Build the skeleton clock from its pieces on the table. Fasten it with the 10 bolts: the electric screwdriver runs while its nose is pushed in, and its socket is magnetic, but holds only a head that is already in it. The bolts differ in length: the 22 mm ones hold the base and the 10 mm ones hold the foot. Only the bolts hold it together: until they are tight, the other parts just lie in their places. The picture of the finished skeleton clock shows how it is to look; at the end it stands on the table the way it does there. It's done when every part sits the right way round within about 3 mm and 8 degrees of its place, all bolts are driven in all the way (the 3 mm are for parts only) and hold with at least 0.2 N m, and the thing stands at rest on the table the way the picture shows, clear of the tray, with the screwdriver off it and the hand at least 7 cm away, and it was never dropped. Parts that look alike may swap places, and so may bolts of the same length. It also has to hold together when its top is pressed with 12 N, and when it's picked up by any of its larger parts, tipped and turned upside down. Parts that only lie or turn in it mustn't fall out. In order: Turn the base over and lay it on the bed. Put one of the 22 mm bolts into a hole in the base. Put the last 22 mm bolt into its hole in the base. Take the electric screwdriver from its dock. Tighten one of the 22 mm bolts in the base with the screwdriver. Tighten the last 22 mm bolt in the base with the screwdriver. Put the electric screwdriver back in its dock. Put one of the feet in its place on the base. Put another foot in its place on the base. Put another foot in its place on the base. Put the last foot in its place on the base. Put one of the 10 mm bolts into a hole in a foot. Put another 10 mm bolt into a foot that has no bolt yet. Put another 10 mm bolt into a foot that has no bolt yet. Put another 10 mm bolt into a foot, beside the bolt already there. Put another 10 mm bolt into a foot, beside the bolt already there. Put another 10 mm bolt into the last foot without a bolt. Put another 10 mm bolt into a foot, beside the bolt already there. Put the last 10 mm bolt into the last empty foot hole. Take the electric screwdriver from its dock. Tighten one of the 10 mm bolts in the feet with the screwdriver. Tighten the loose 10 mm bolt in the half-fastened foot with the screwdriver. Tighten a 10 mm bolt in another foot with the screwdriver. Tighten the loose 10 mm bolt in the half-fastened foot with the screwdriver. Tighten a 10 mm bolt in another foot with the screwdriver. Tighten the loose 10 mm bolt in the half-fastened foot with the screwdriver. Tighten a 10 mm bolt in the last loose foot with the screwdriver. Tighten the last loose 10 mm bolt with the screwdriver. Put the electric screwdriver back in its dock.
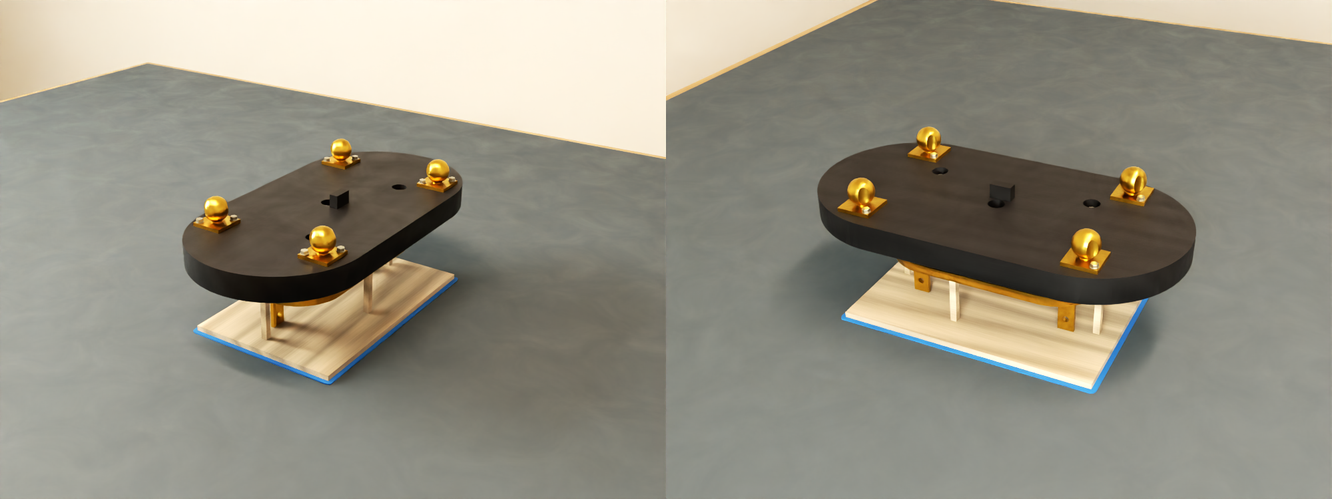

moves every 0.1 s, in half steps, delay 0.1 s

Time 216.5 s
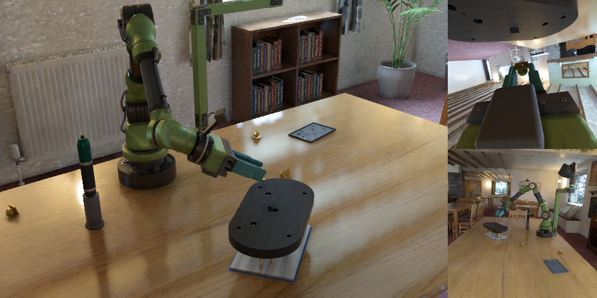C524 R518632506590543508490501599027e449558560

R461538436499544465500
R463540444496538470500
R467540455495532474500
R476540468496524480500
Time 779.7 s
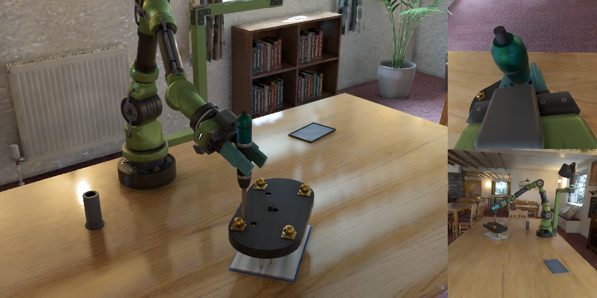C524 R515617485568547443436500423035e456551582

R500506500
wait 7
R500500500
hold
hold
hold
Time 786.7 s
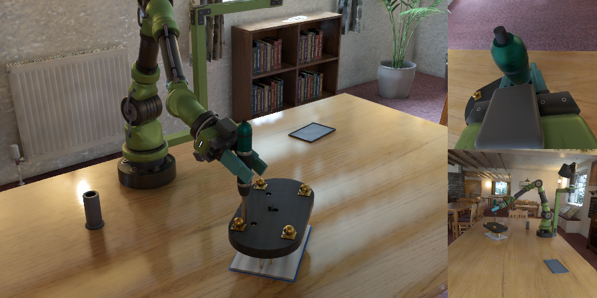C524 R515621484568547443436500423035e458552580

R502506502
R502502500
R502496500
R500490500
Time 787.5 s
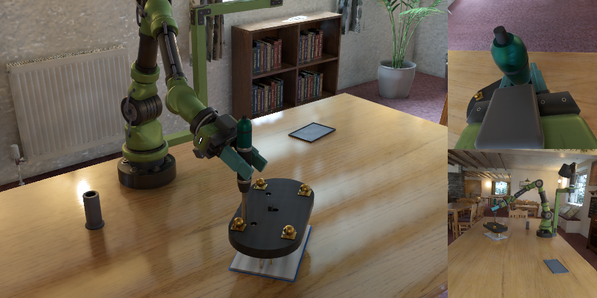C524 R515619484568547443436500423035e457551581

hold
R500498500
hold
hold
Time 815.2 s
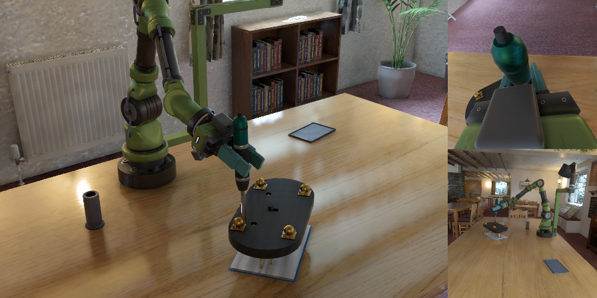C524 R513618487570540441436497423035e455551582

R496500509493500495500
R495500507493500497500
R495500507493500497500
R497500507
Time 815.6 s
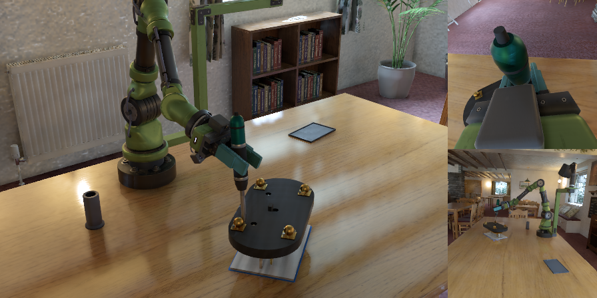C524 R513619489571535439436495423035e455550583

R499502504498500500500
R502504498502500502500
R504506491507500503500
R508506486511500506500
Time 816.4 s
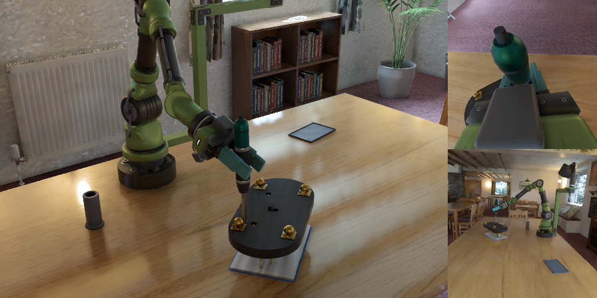C524 R514620486569543442436498423035e456551581

R504504497504500501500
hold
R500504502
R500506502
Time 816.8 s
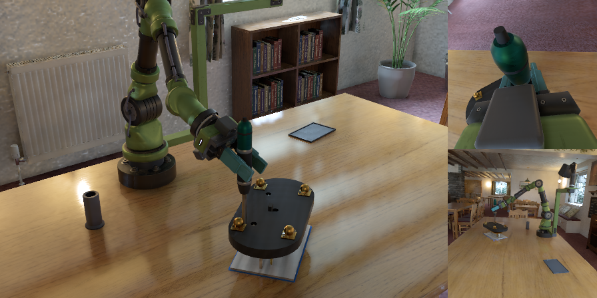C524 R515620485568547443436500423035e457552580

hold
R502508502
hold
R502508502
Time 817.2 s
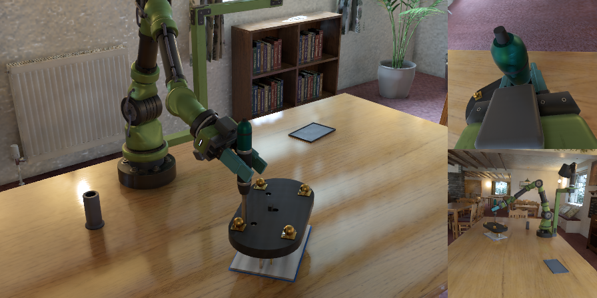C524 R515620485568547443436500423035e457552580

R502508502
R502510502
hold
hold
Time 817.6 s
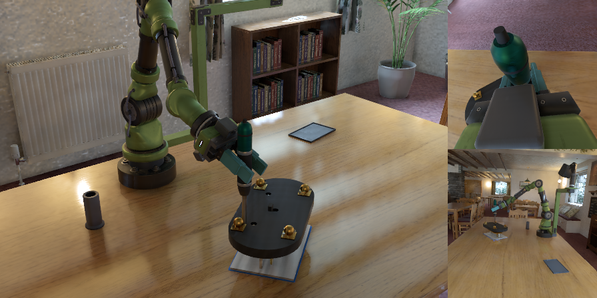C524 R515621485568547443436500423035e458552580

R502508500
hold
hold
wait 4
R502506502
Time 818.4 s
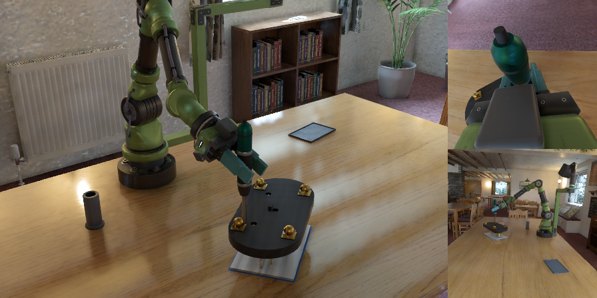C524 R515621484568547443436500423035e458552580

R502502502
R502498502
R502494502
R500490502
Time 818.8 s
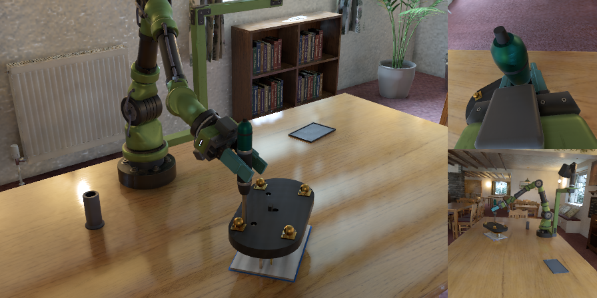C524 R515620485568547443436500423035e457552580

R500488502
R498488500
hold
R500496500
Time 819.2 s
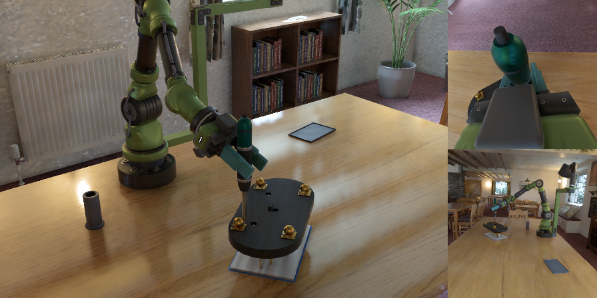C524 R515618485568547443436500423035e456551581

hold
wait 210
R500496500
R498492498
R491488496
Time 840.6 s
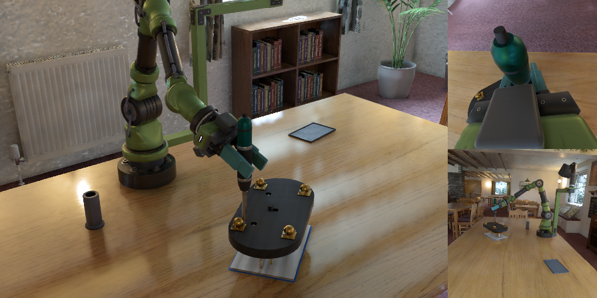C524 R515618485568547443436500423035e456551581

R484488493
R480490490
R477494488
R477502488
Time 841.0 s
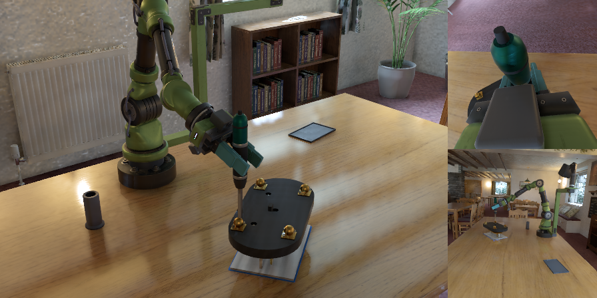C524 R512616483568546443436500423035e455551581

R482510489
R489514494
R496514499
R498510500
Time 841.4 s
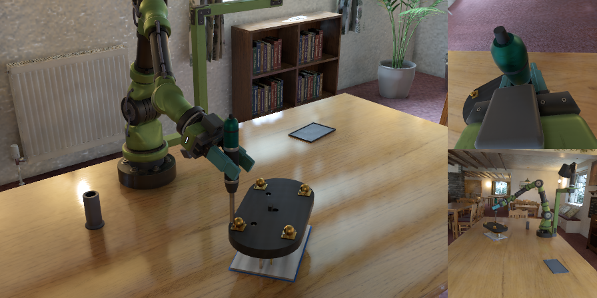C524 R508617481568546443436500423035e456551579

R498504500
hold
R500500500
hold
hold
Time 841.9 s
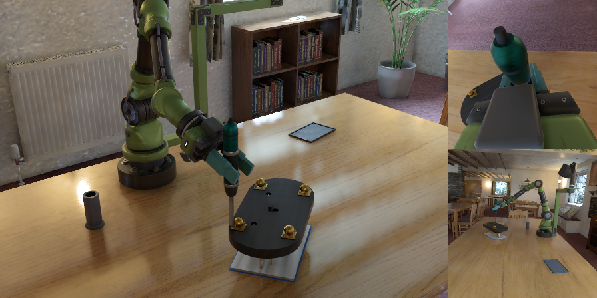C524 R508619481568547443436500423035e456552579

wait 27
R500498502
hold
R502498502
hold
R502498502
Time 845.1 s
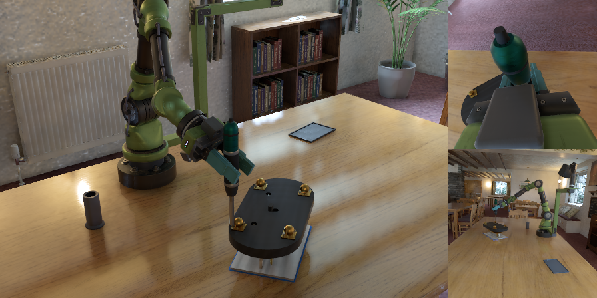C524 R508619481568547443436500423035e456552579

hold
R502500500
R502500500
hold
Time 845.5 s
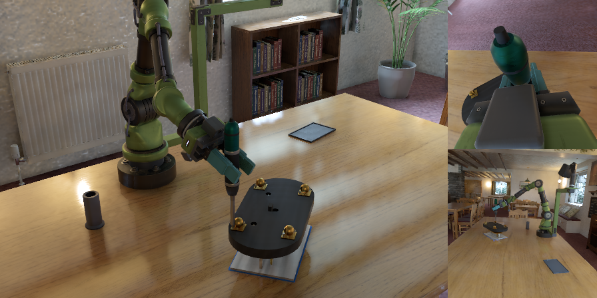C524 R509619481568547443436500423035e456552579

hold
hold
hold
R500498500500500498500
hold
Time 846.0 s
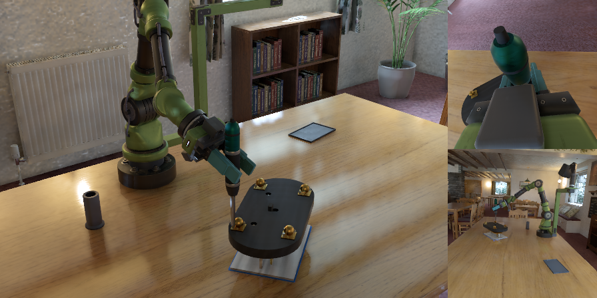C524 R509619481568546443436500423035e456552579

hold
hold
hold
hold
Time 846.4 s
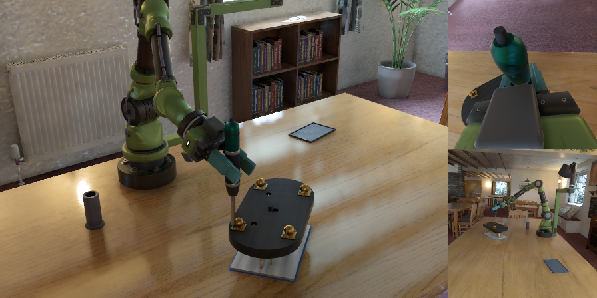C524 R509619481568546443436500423035e456552579

hold
hold
hold
hold
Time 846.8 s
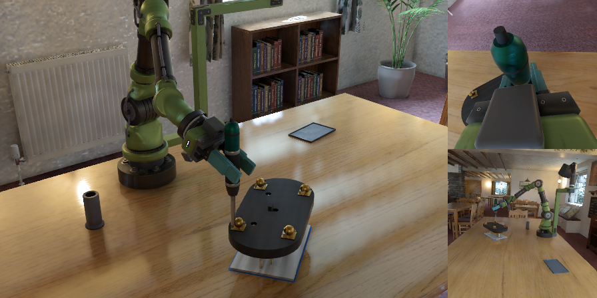C524 R509619481568546443436500423035e456552579

hold
hold
hold
hold
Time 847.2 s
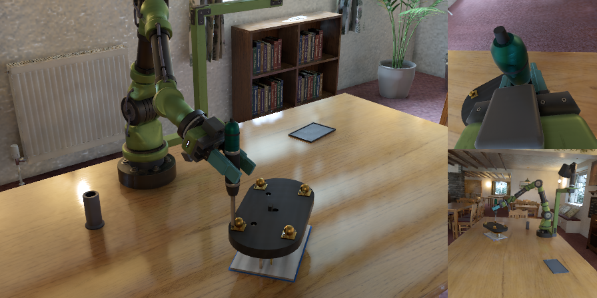C524 R509619481568546443436500423035e456552579

hold
hold
hold
hold
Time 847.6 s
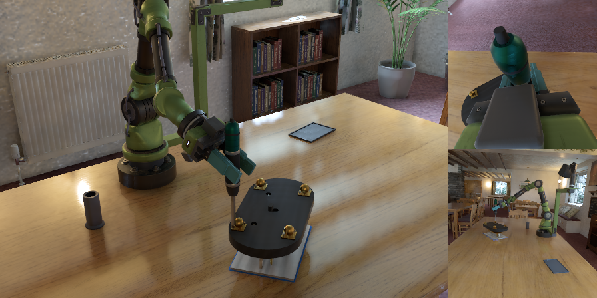C524 R509619481568546443436500423035e456552579

hold
hold
hold
hold
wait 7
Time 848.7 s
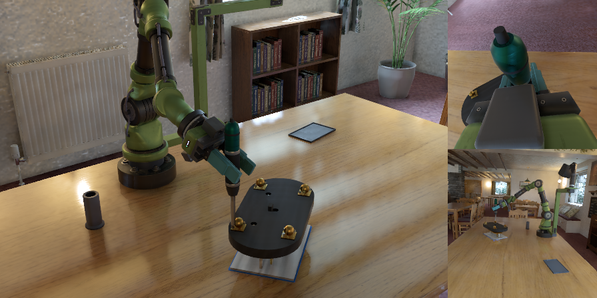C524 R509619481568546443436500423035e456552579

hold
hold
hold
hold
hold
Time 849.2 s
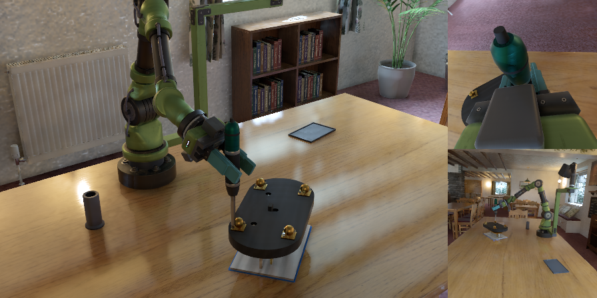C524 R509619481568546443436500423035e456552579

hold
hold
hold
hold
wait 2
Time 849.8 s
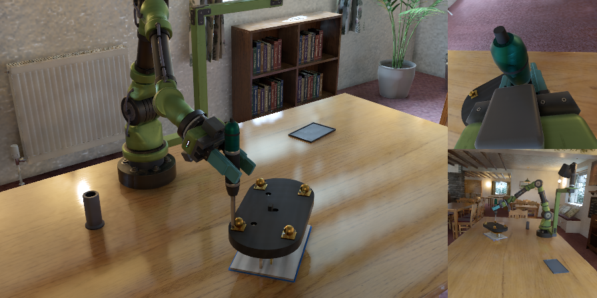C524 R509619481568546443436500423035e456552579

hold
hold
hold
hold
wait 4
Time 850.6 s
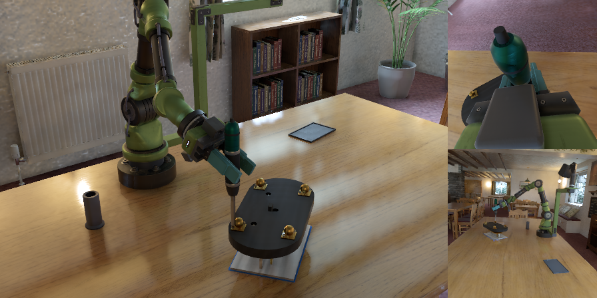C524 R509619481568546443436500423035e456552579

hold
hold
hold
hold
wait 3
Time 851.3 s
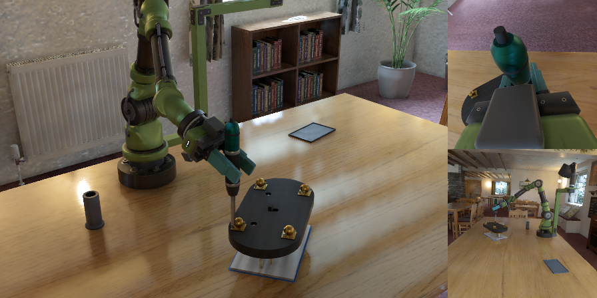C524 R509619481568546443436500423035e456552579

hold
hold
hold
hold
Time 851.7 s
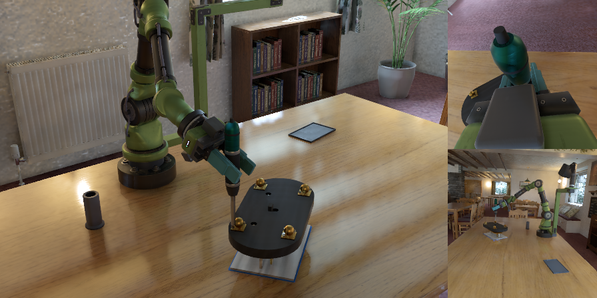C524 R509619481568546443436500423035e456552579

hold
hold
hold
hold
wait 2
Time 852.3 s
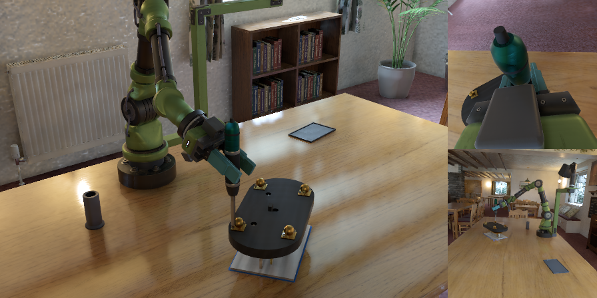C524 R509619481568546443436500423035e456552579

hold
hold
hold
hold
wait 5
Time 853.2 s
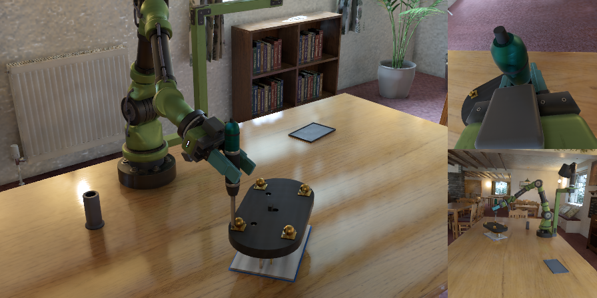C524 R509619481568546443436500423035e456552579

hold
hold
hold
hold
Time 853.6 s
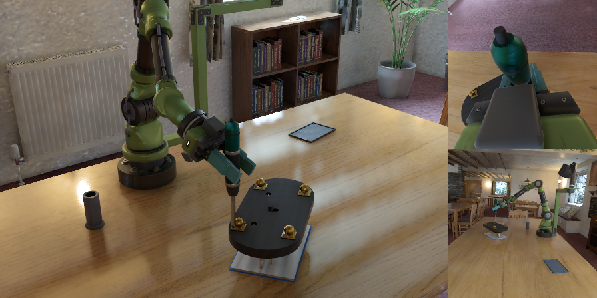C524 R509619481568546443436500423035e456552579

hold
hold
hold
hold
hold
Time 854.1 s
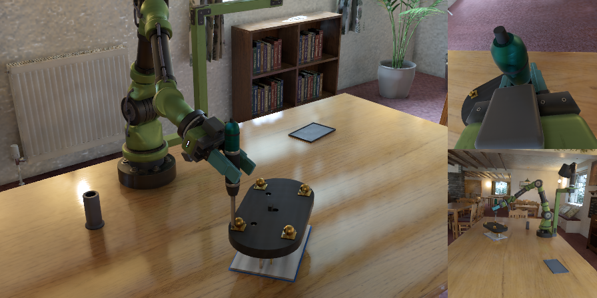C524 R509619481568546443436500423035e456552579

hold
hold
hold
hold
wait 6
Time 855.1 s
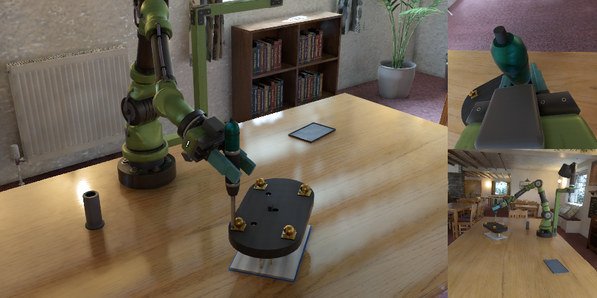C524 R509619481568546443436500423035e456552579

hold
hold
hold
hold
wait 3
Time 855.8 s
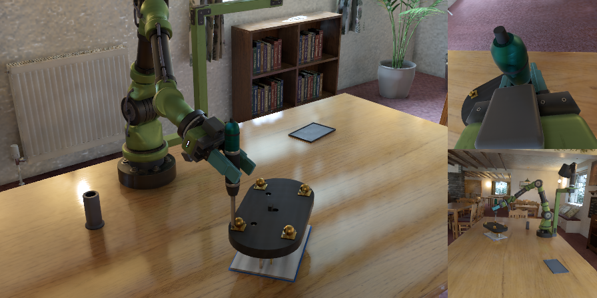C524 R509619481568546443436500423035e456552579

hold
hold
hold
hold
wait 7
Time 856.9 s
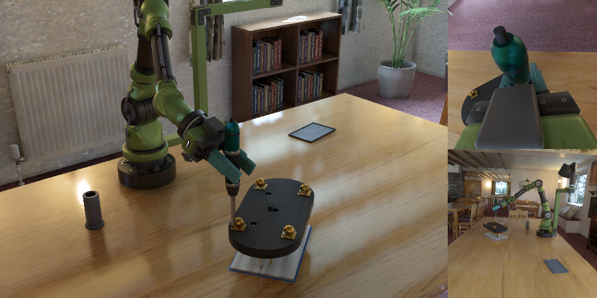C524 R509619481568546443436500423035e456552579

hold
hold
hold
hold
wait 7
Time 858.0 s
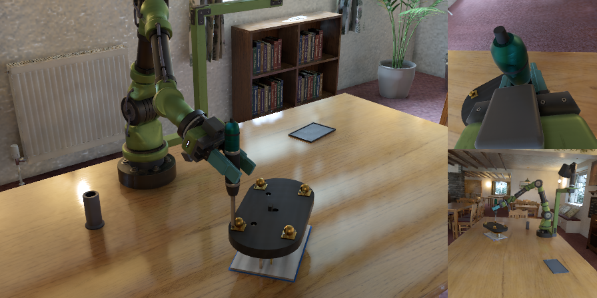C524 R509619481568546443436500423035e456552579

hold
hold
hold
hold
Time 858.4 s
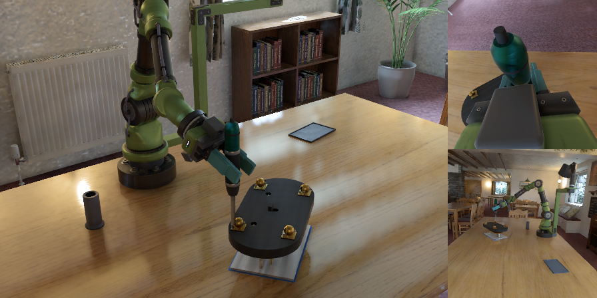C524 R509619481568546443436500423035e456552579

hold
hold
hold
hold
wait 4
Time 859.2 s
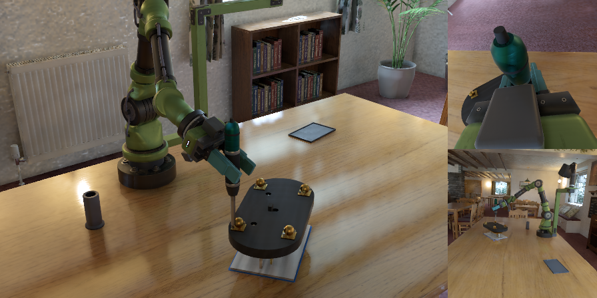C524 R509619481568546443436500423035e456552579

hold
hold
hold
hold
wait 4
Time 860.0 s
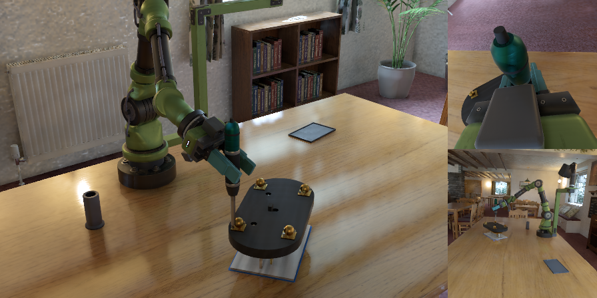C524 R509619481568546443436500423035e456552579

hold
hold
hold
hold
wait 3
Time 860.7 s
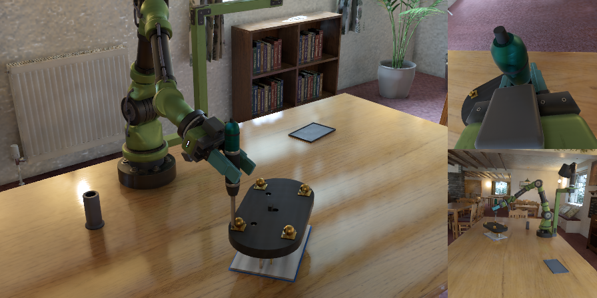C524 R509619481568546443436500423035e456552579

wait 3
R500500500502500500500
R500500498504500499500
R501502494506500499500
R500502492508500498500
